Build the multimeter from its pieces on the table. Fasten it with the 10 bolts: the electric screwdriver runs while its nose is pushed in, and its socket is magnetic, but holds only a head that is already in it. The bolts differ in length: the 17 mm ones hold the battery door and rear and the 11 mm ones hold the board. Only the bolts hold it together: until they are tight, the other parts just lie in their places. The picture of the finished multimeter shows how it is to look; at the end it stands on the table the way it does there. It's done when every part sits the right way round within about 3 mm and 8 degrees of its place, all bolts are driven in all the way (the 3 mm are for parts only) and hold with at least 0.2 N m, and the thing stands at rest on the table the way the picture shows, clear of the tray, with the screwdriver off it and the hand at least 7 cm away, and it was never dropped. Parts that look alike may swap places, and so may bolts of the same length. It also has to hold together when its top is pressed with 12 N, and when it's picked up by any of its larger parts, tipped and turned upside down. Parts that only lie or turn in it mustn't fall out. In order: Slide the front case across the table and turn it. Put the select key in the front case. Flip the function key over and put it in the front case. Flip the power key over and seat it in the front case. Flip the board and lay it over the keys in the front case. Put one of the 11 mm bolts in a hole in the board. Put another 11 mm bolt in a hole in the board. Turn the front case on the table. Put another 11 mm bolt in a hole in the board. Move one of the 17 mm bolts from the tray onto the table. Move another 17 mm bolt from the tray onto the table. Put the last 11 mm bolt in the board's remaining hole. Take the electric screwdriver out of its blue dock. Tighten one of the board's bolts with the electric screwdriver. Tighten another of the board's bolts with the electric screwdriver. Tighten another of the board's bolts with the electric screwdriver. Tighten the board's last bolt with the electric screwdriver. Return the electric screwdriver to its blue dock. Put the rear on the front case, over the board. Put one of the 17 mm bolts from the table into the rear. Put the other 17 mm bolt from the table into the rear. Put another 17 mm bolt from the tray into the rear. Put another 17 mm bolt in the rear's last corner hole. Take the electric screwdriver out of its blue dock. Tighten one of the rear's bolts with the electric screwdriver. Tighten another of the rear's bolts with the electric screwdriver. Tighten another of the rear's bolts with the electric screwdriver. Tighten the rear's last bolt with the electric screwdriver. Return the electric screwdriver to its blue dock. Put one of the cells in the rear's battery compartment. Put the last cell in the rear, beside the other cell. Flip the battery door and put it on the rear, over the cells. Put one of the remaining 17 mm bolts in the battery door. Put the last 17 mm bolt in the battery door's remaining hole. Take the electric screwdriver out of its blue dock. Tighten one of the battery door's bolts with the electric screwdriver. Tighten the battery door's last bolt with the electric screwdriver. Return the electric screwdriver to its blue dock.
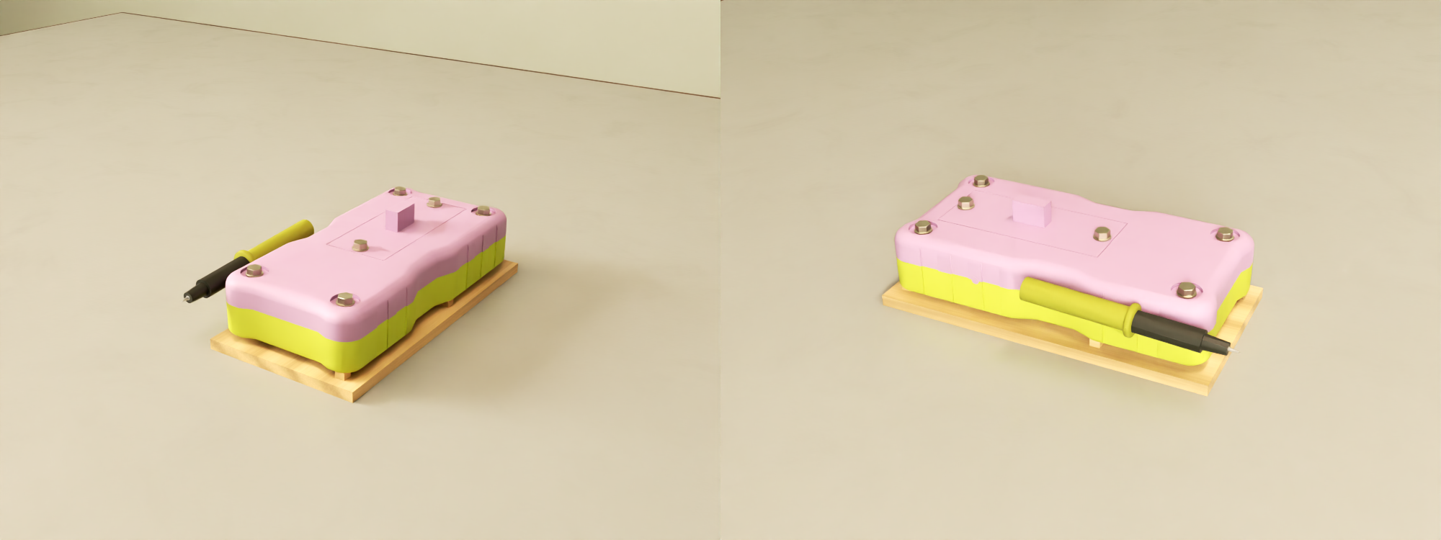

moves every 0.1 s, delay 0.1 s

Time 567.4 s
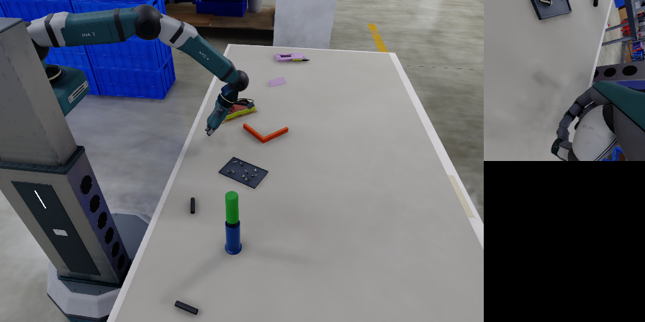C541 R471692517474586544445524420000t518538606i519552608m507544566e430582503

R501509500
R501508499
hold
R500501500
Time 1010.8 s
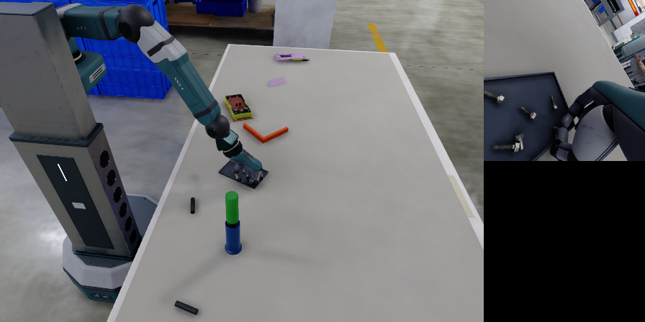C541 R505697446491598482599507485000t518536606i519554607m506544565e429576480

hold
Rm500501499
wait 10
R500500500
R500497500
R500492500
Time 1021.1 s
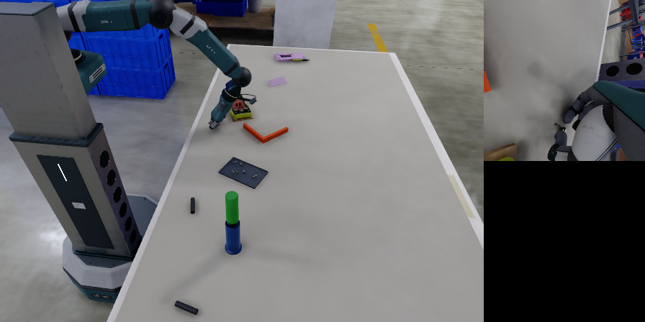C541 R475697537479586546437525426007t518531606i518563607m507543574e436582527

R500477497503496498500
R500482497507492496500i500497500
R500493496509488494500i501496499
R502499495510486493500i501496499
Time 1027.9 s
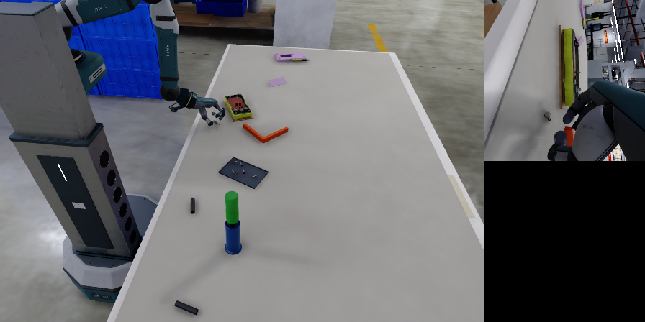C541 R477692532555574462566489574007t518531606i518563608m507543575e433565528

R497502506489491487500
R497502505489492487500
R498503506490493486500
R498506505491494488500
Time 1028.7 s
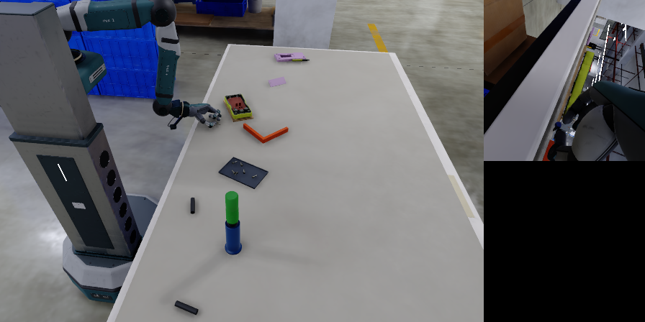C541 R477695535581542460547492588006t518531606i518562608m507543575e435584533

hold
hold
R500501500
R500502500
R500504500
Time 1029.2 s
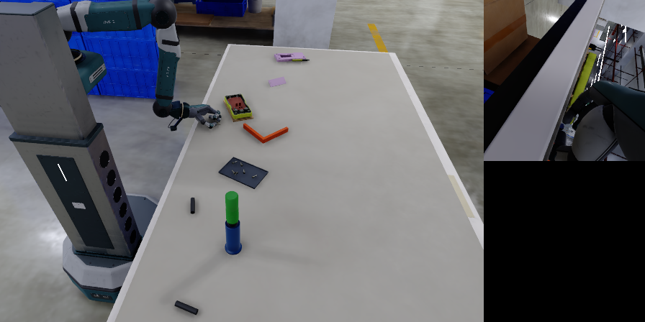C541 R477696536582541460547492588006t518531606i518562608m507543575e435585533

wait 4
Rt502500501
hold
Rt502505500i501495500
hold
Ri500495500
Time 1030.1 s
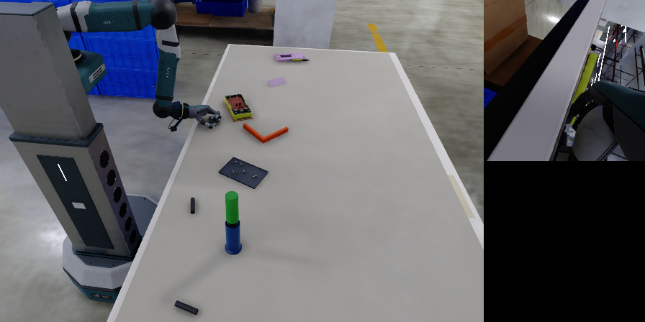C541 R477696536582541460547492588006t516532606i518562608m507543575e435586533

Rt501503500i500495500
Ri500495500
Rt501498500i500499499
Rt502500499i501498498m500500498
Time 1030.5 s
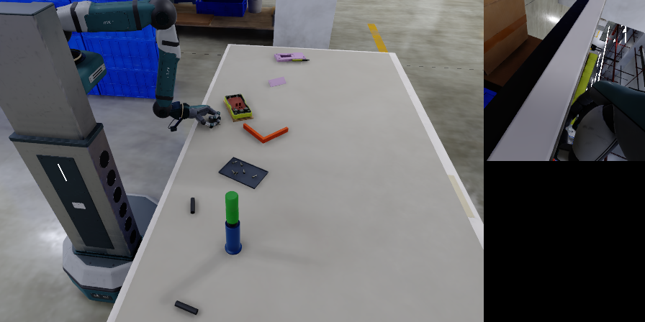C541 R477696536582541460547492588000t516535607i518556609m507543575e435586533

Rt502502498i501497497m500500497
Rm500500497
Rt501503499i500496499m500500497
Rm500500497
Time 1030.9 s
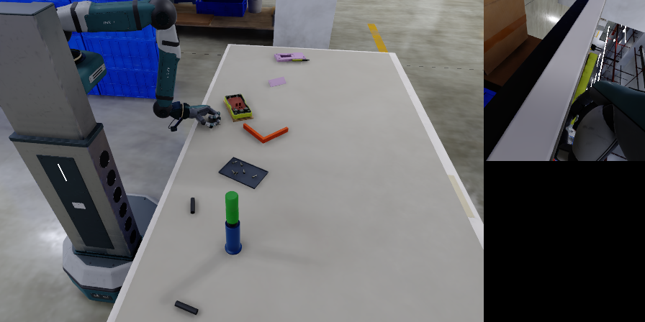C541 R477696536582541460547492588000t517535605i519555607m507543572e435586533

Rt501503499m500500497
Rt501504499m500500497
Ri501496498m500500497
Rm500500497
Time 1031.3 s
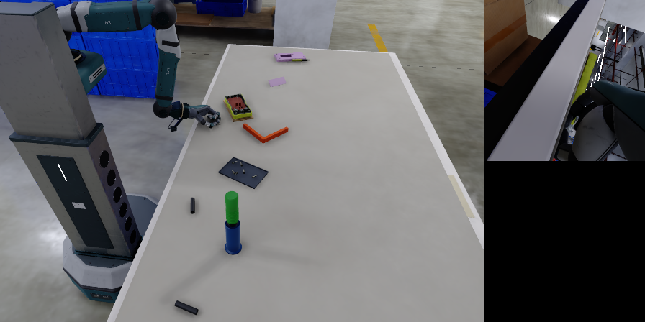C541 R477696536582541460547492588000t517535606i519555608m507543568e435586533

Rm500500497
Rm500501498
hold
Rm500501499
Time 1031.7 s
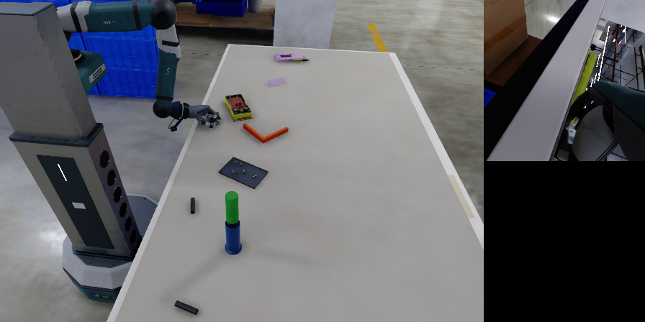C541 R477696536582541460547492588000t517536606i519555608m507544565e435586533

hold
R499496500
R500488500i500497499
R500483500503501502500m500500501
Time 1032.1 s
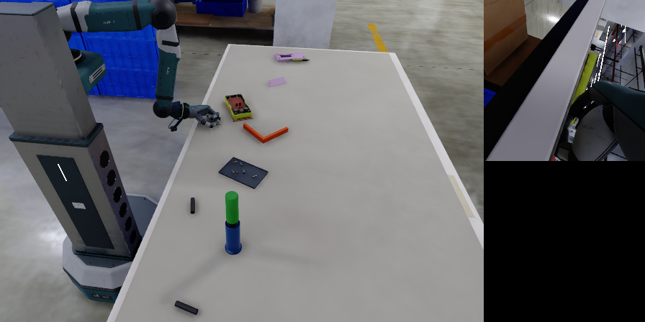C541 R477696536582541460547492588000t517537605i519553607m507545564e435585533

R500486499508504506500
R500490499512505509500
R501493499513506511500
R501495500513507511500
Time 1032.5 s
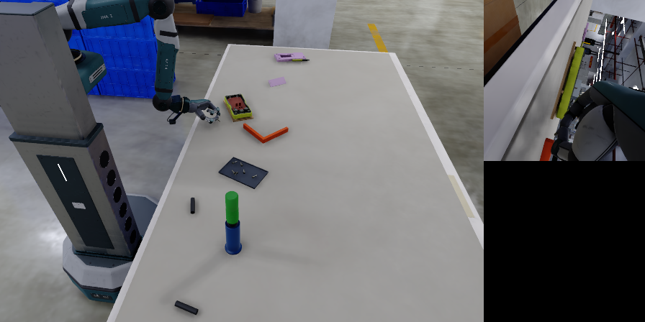C541 R476690536577551461551487585000t517537606i519553607m507545564e434576532

R501497499513507511500
R501497499513508511500
R501496499513508511500
R500496500513509511500
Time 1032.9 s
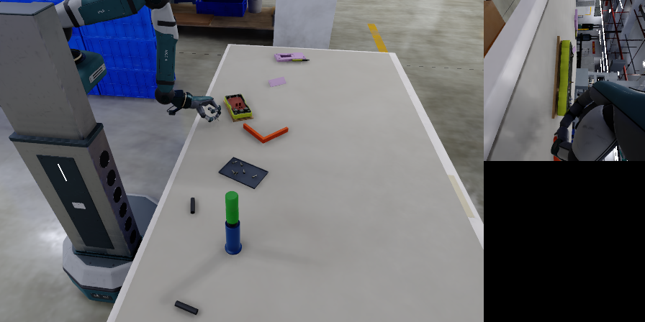C541 R476690535564569465562481576000t517537606i519553607m507545564e433568531

R500497500512509511500
R501497499512509510500m500500501
R501497499512510510500
R501497499512511510500
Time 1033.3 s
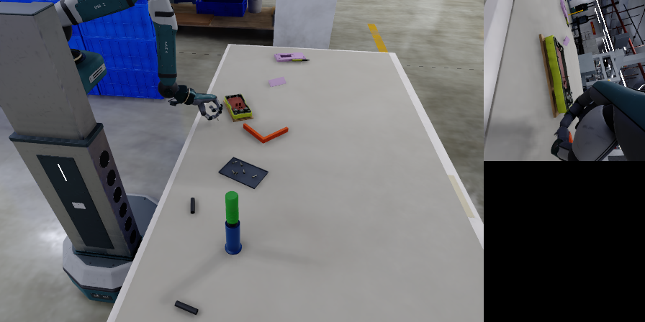C541 R476689536548583472574478563000t517537605i519553607m507545565e431561529

R501497499512511510500
R501497499511511510500
R501498499511511510500
R501498499511512510500
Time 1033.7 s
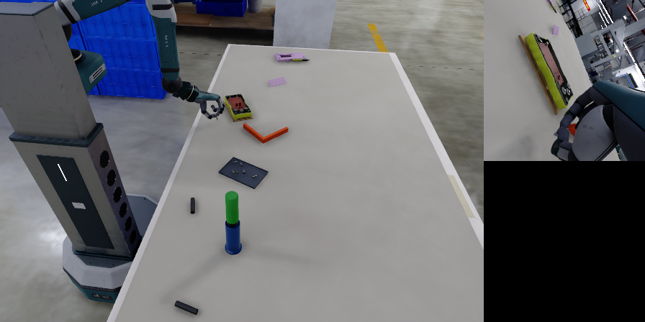C541 R476688535532593481586480547000t517537605i519553607m507545565e429556528

R501498499510512510500
R501498499510512509500
R501498499510512509500
R501498498509512508500
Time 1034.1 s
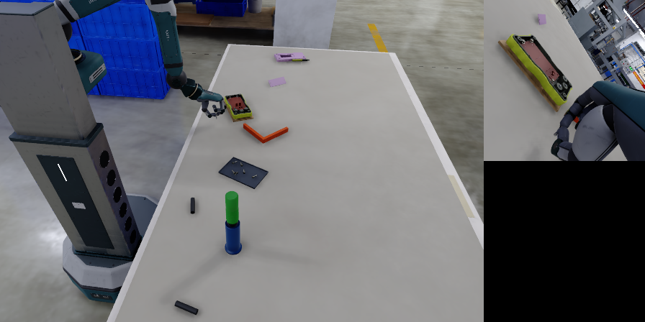C541 R475688536518598490594486531000t517537605i519553607m507545565e428552526

R501498499507510507500
R500499499504506505500
hold
hold
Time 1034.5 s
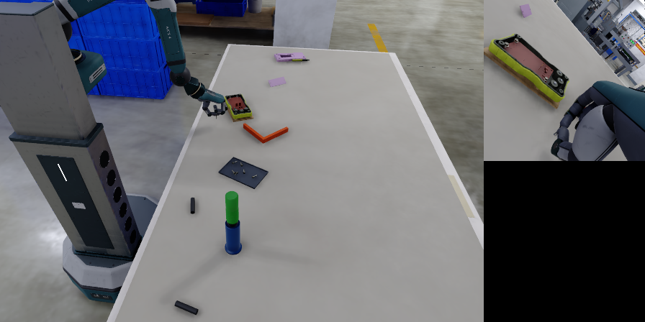C541 R475687536506600500599494515000t517537605i519553607m507545565e427550525

R500500500500500500500
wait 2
R500497501t500501500
R501484502i500498500m500500501
R504473508500499499500m500499502
R511478524501495498500t500501500i500499500m500499503
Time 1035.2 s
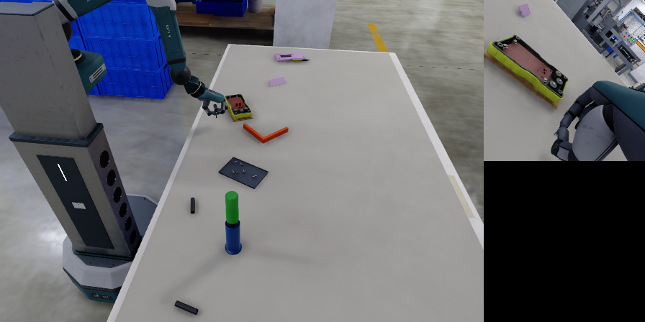C541 R475685536505600501599495514000t517537606i519553608m507545565e426548525

R518491539501492498500t500500499
R523498548501491497500m500500503
R524499549501491496500t500500499
R523499549501492496500t500500501
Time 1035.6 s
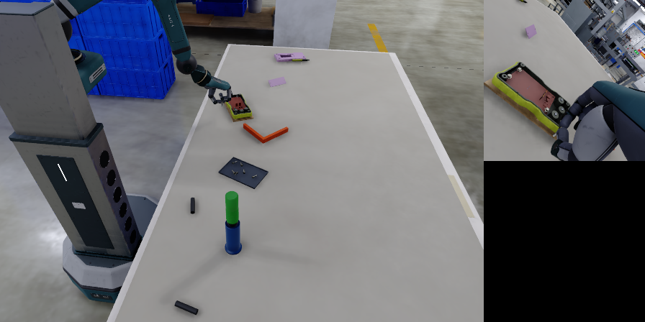C541 R482679549508600502597491523000t517536606i519553608m507543569e423545531

R522502546501493497500m499500502
R515511534501495498500t501501500
R508517520501497498500
R503512509
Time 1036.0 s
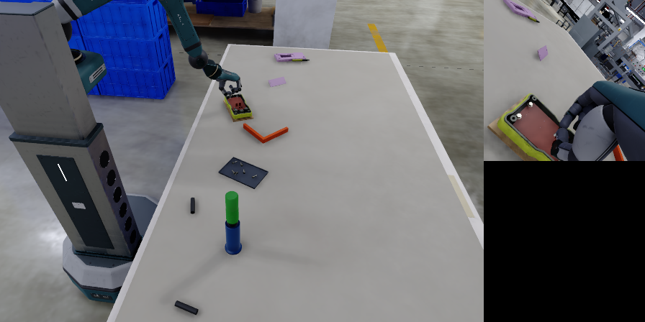C541 R491681567512599504594487532000t517536607i519553608m506543571e424552540

hold
R499500500
hold
hold
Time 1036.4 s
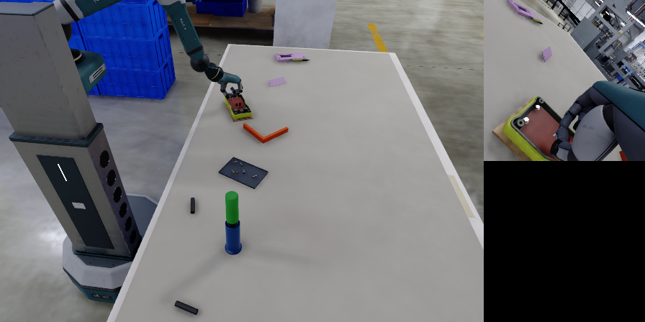C541 R492684569513599505593486533000t518536606i519553608m506543571e425555541

hold
R500500500m500500501
hold
hold
Rt500501500
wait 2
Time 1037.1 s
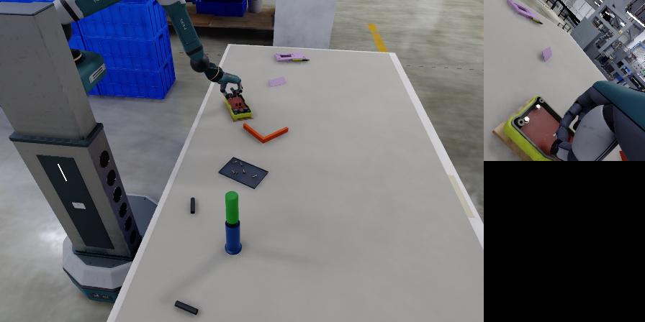C541 R492684569513599505593486533000t518536606i519553608m506543572e425555541

hold
hold
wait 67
R500498500
R499487498
